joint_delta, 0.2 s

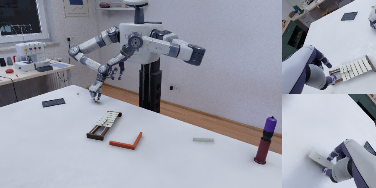R joints 55 47 -107 130 6 -81 102, 372 -142 17, 0 0 -100, 100 -2 0, 5, tips 15 34 124, 16 62 125, 6 45 63, -10 43 56, -22 42 51. L joints 76 60 -65 108 96 -68 -14, 520 200 292, 0 0 -100, -50 87 0, 9, tips 15 -29 125, 16 -64 125, 6 -43 74, -10 -40 66, -22 -39 60. Torso joints 707. Base. Camera 1266 907 617, -75 -54 -38, -59 81 1

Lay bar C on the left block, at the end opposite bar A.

R500500500500500500500495t501511497i502489496m500500500r500501500l501499500 L500500500500500500500499t500500499i500500500m500500500r500500500l500500500
